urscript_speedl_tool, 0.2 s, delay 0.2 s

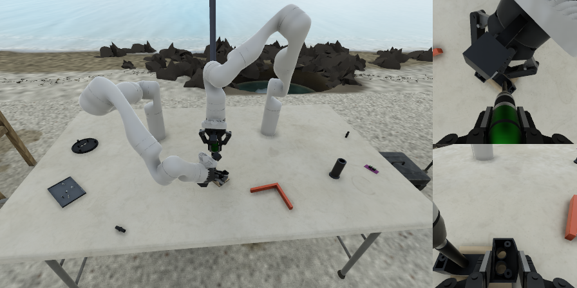R 34 680 638, 57 62 54, 69 0 -72, 32. L 6 564 691, 0 100 -1, -100 0 8, 30. Camera 741, 1 62 78, 100 -2 0

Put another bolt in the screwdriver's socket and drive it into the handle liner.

speedl(in_tool([0.000, 0.000, 0.000, 0.00, 0.00, 0.00]), a=5) # right
rq_move(255) # right
speedl(in_tool([-0.001, -0.005, 0.002, 0.00, 0.00, 0.00]), a=5) # left
rq_move(194) # left
